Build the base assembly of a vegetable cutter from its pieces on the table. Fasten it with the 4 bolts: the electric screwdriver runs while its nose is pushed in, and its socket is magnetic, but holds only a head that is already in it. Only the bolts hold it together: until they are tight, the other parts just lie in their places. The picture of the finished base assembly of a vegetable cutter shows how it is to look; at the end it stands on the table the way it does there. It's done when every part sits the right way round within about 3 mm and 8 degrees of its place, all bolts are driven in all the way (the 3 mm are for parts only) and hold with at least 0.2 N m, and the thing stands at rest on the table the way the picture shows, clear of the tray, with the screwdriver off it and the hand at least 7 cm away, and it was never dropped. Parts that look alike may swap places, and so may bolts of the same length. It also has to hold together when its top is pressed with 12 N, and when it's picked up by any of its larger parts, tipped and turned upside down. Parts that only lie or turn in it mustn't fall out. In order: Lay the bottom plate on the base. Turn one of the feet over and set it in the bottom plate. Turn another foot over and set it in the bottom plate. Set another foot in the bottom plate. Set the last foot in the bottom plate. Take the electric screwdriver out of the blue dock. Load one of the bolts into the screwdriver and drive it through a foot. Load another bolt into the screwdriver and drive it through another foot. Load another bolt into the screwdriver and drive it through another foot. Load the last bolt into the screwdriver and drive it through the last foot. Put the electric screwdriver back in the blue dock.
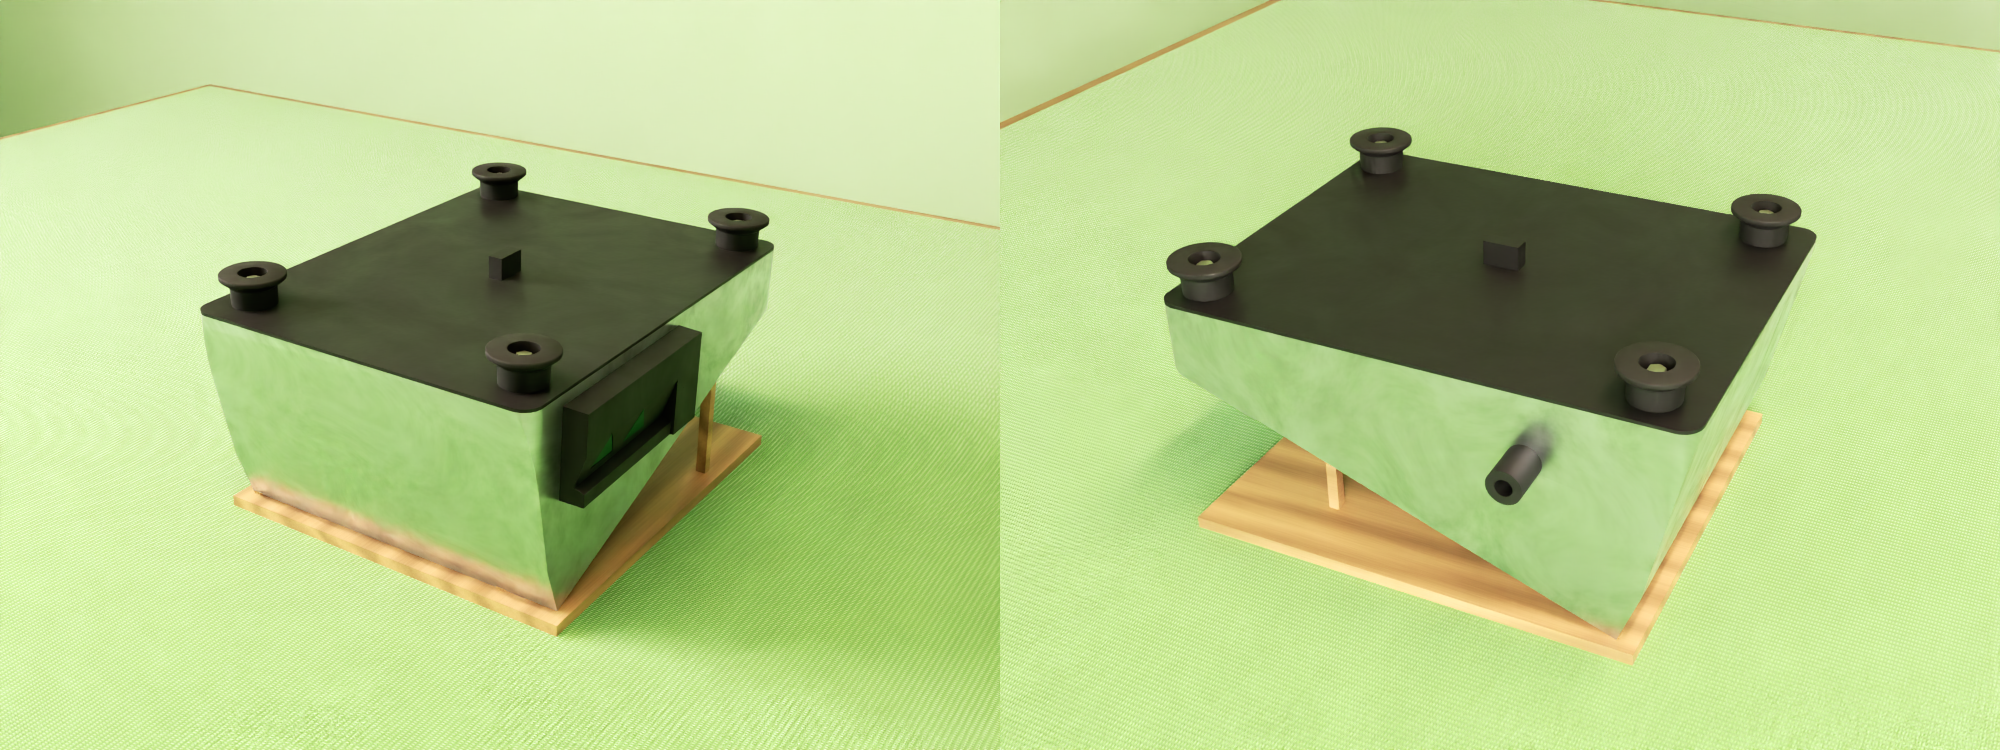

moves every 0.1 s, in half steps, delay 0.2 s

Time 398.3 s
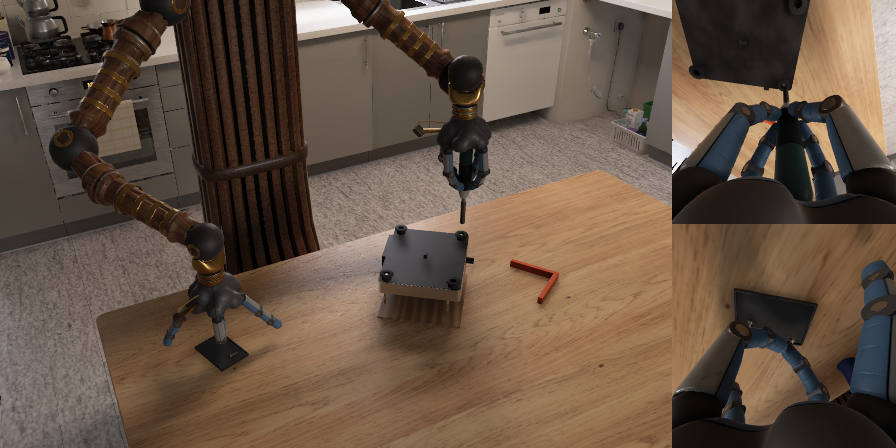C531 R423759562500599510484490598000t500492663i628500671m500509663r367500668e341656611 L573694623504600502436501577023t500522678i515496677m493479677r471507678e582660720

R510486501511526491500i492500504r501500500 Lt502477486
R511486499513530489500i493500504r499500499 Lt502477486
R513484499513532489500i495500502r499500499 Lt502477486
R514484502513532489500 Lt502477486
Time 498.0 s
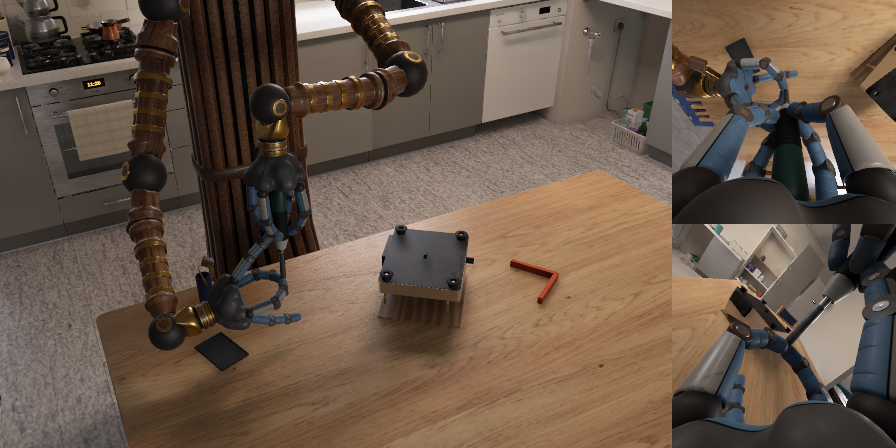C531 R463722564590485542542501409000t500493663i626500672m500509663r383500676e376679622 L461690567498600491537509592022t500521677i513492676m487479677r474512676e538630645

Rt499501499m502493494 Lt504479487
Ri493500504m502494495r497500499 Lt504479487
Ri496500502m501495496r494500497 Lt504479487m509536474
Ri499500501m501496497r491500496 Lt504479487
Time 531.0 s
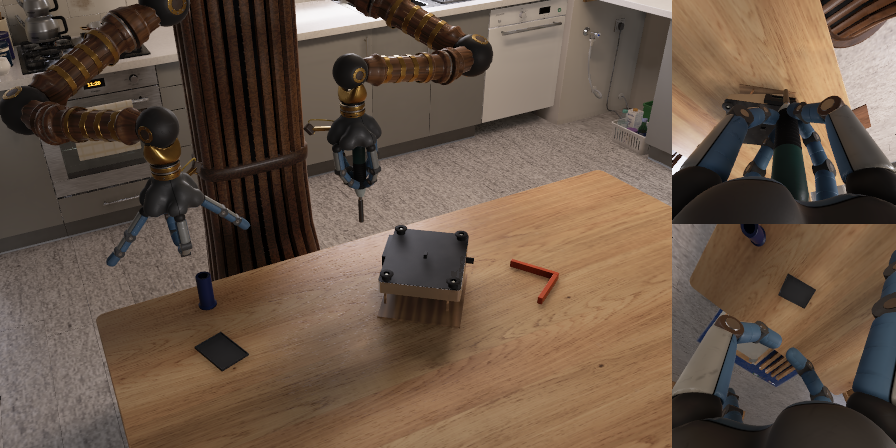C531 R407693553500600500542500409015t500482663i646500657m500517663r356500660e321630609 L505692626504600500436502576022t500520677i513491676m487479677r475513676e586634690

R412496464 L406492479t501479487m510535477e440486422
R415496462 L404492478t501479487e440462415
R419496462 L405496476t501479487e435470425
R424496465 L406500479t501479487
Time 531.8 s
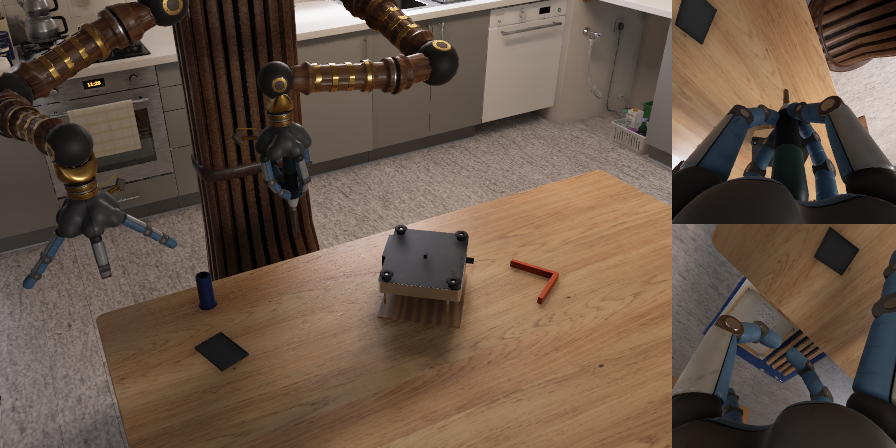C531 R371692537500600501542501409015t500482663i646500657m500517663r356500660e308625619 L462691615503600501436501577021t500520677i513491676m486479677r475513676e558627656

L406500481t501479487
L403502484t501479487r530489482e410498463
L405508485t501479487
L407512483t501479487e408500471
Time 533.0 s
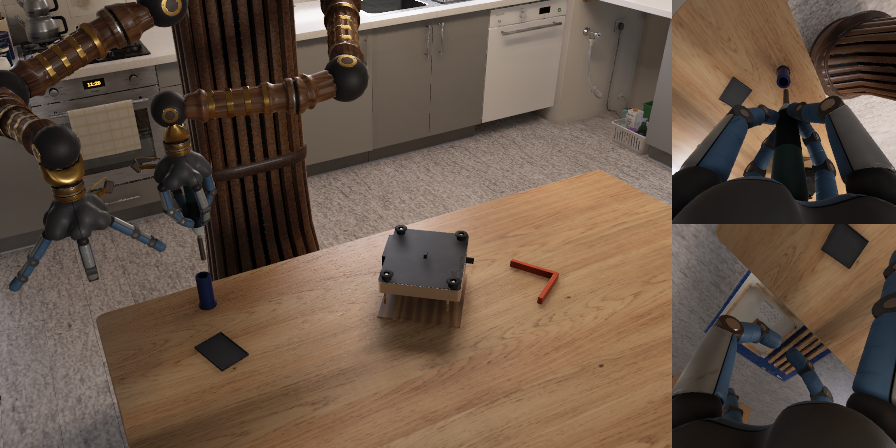C531 R367692535500600500542500409015t500482663i646500657m500517663r356500660e306624620 L405702601503600501436501576021t500520677i513491676m486479677r475513676e502628637

L504508501t501479487
Lt501479487
Lt501479487
Lt501479487
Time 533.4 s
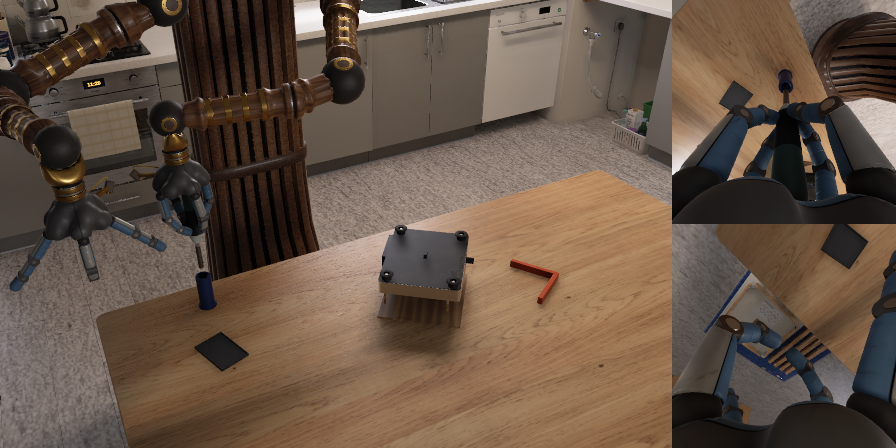C531 R367692535500600500542500409015t500482663i646500657m500517663r356500660e307623620 L405706601502600501436501577021t500520677i513491676m486479677r475513676e500630637

Lt501479487
Lt501479487
Lt501479487
Lt501479487
Lt501479487
Lt501479487
Lt501479487
Lt501479487
Lt501479487
Lt501479487
Lt501479487
Lt501479487
Lt501479487
L501500504t501479487
L501512504t501479487
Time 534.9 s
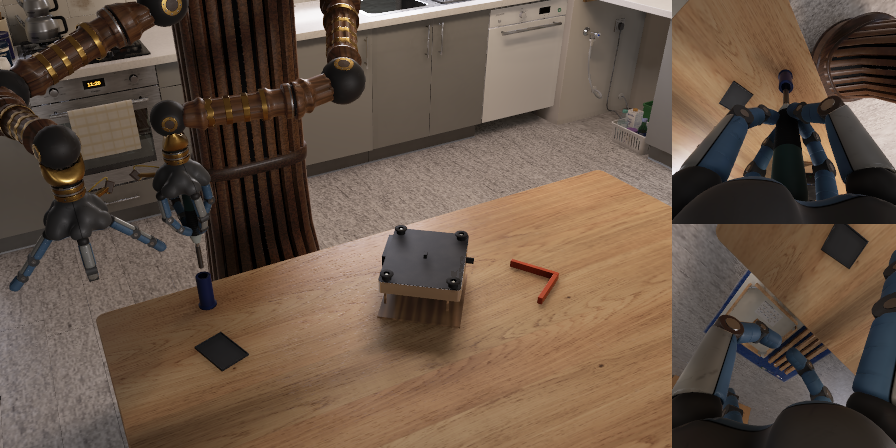C531 R367692535500600500542500409015t500482663i646500657m500517663r356500660e307623620 L405706601502600500436501577021t500520677i513491676m486479677r475513676e501630637

L503522505t501479487
L501524504499500502500t501479487
L501524504t501479487
L501524504t501479487
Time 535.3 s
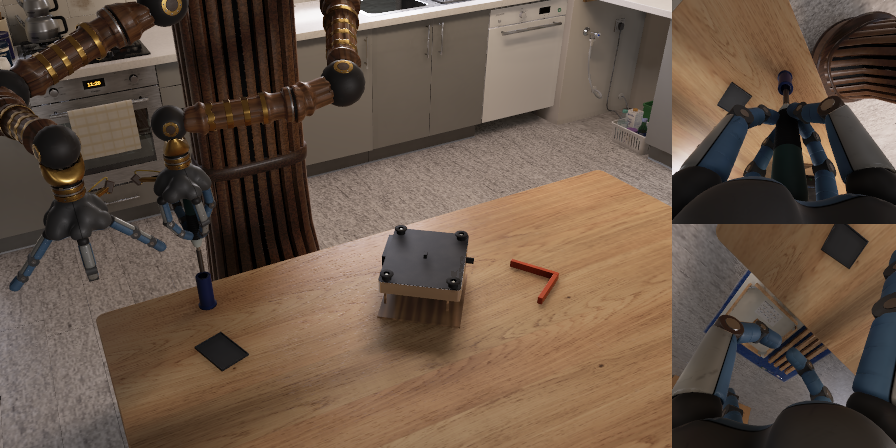C531 R367692535500600500542500409015t500482663i646500657m500517663r356500660e307623620 L405710601502600501436501577021t500520677i513491676m486479677r475513676e500632638

L500528506t501479487e489510503
L498540508t501479487
L498548506t501479487m511535476
L501550502t501479487e485520508
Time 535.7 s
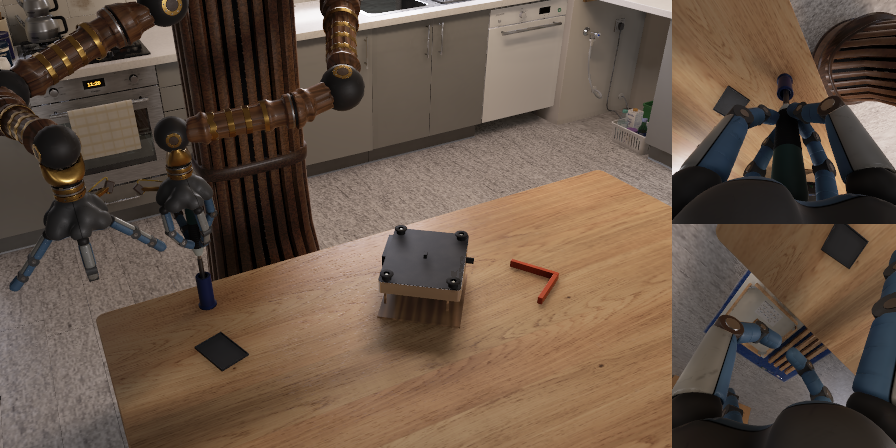C531 R367692535500600500542500409015t500482663i646500657m500517663r356500660e307623620 L404717601502600500436501577021t500520677i513491676m486479677r475513676e500635639

L502544501t501479487
L502532501t501479486
L501520502t501479486
Lt501479487
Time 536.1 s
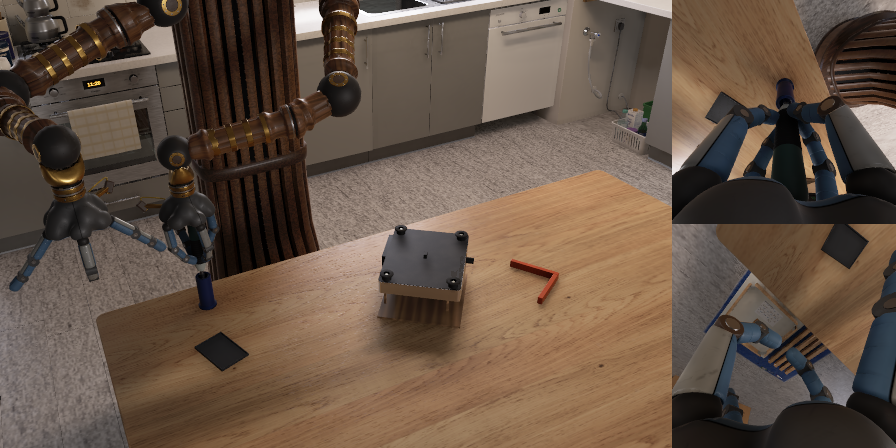C531 R367692535500600500542500409015t500482663i646500657m500517663r356500660e307623620 L404729601502600501436500577021t500520677i513491676m486479677r475513676e498640641

Lt501480487
Lt501480487
L501496502t501480487
Lt501479487
Lt501479487
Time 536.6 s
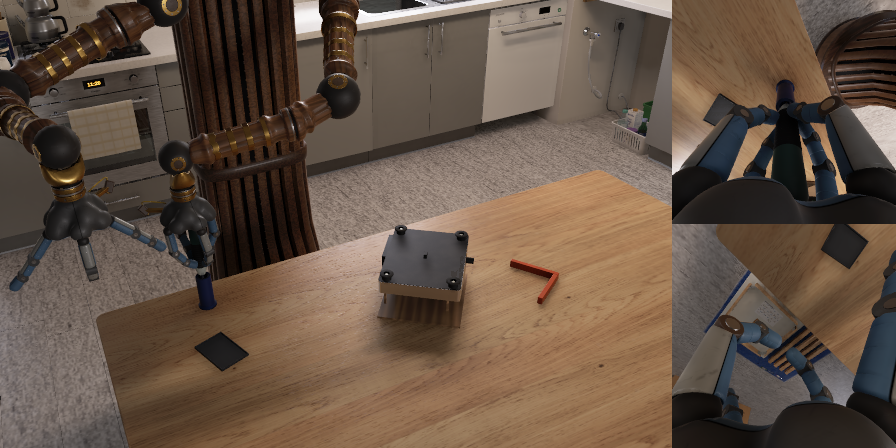C531 R367692535500600500542500409015t500482663i646500657m500517663r356500660e307623620 L404731601502600500436501577021t500520677i513491676m486479677r475513676e498641642

L501500502t501480487
L501502502t501480487
L501502504t501480487
L501500504t501480487
L501502502t501480487
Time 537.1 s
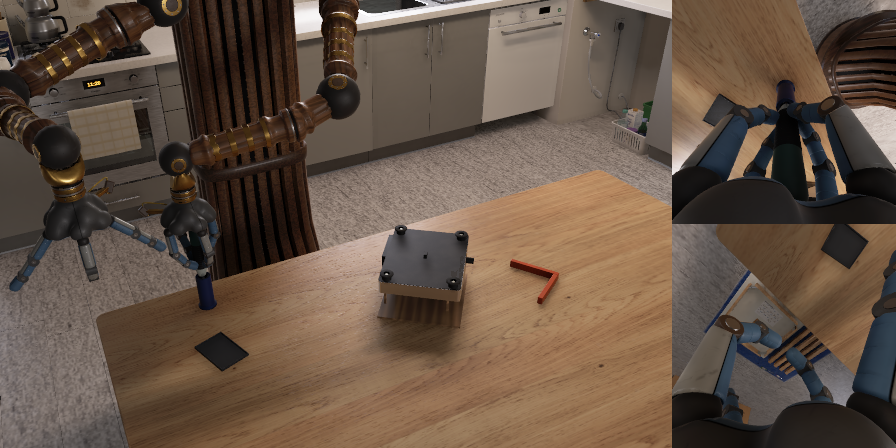C531 R367692535500600500542500409015t500482663i646500657m500517663r356500660e307623620 L404732601502600500436501577021t500520677i513491676m486479677r475513676e497641642

L503504503t501480487
L503502505t501480487
L501502504t501480487
L499502502t501480487
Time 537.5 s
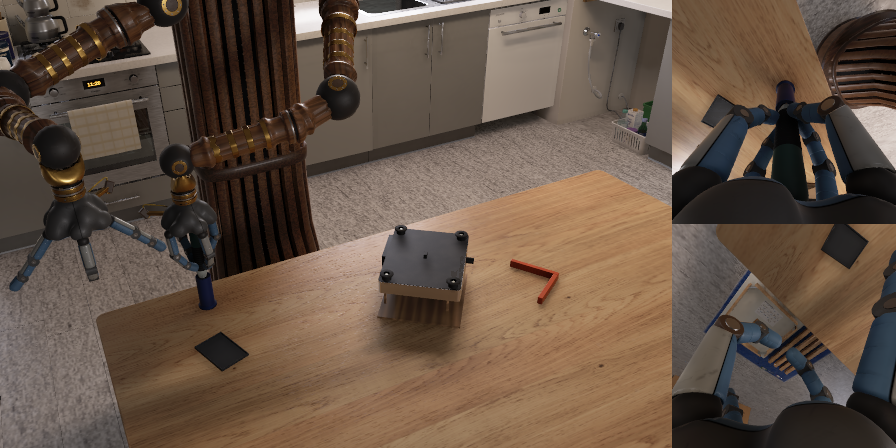C531 R367692535500600500542500409015t500482663i646500657m500517663r356500660e307623620 L405733601502600500436501577021t500520677i513491676m486479677r475513676e497642643

L499502502t501480487
L501502502t501480487
L501504502t501480487
L501504502t501480487
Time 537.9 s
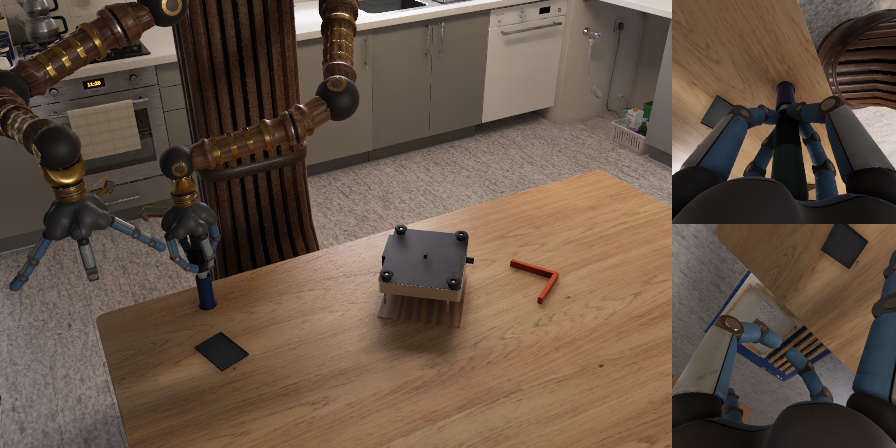C531 R367692535500600500542500409015t500482663i646500657m500517663r356500660e307623620 L404734601502600500436501577021t500520677i513491676m486479677r475513676e497643643

L501504502t501480487e492496498
L501496502t501480487i472508479m512535476
Lt501480487
Lt501480487
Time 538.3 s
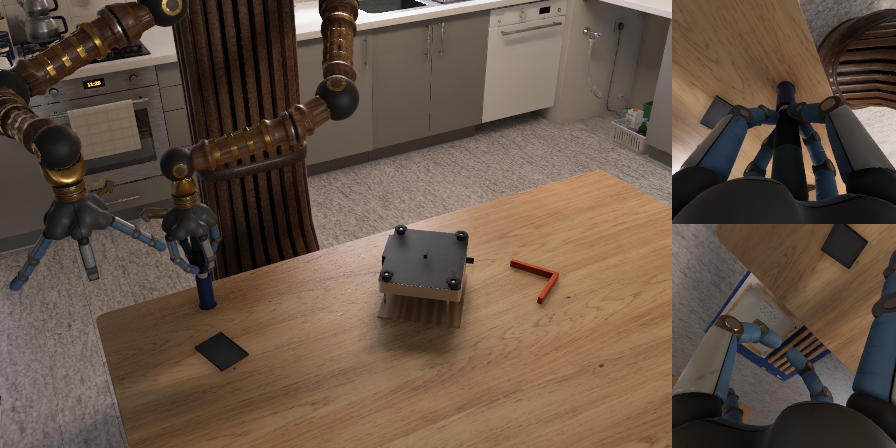C531 R367692535500600500542500409015t500482663i646500657m500517663r356500660e307623620 L405735601502600500436501577021t500520677i513490675m486479677r475513676e497643643

Lt501480487
Lt501480487r530487482
Lt501480487
Lt501480487
L501498502t501482489i474505481m507533478r528493484
Lt501491495i488503492m505516492r513496494
Lt500501500i501500500m501500500r500499500
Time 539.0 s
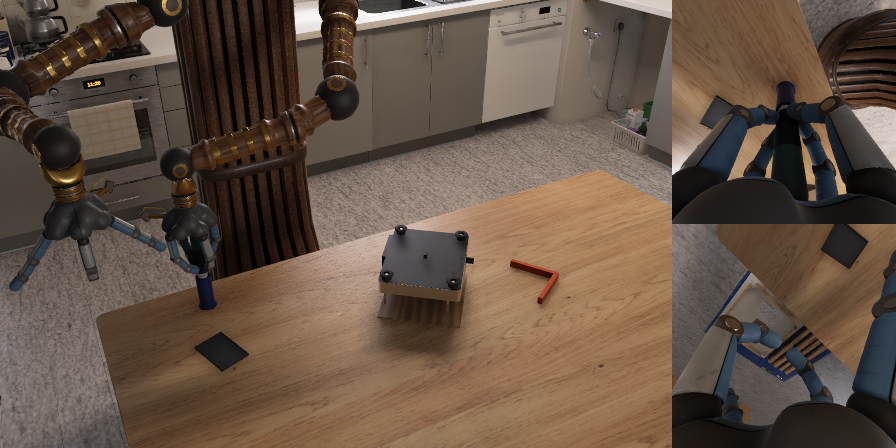C531 R367692535500600500542500409015t500482663i646500657m500517663r356500660e307624620 L405735601502600500436501577021t500520677i513490675m486479677r475513676e497642643

Lm501499500r499499500
Lt500501500i502501500m501498500r498499500
Lt500502500i502501500m501498500r498499500
Lt500503500i503501500m501497500r497499500
